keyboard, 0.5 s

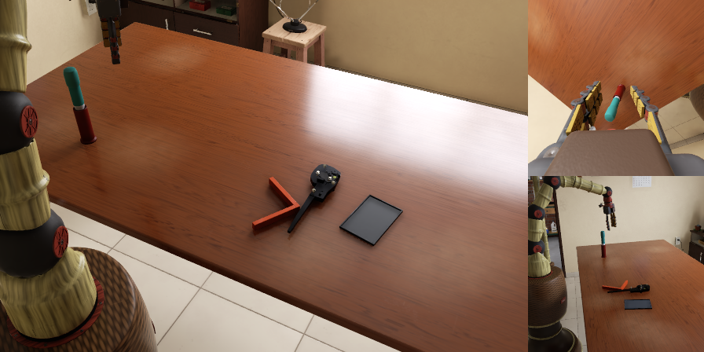R -392 603 1227, -12 97 20, 29 23 -93, 61. Base. Camera 901, 0 65 76, 100 0 0

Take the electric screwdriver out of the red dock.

> a105 f17 w6 k8 q12 l7
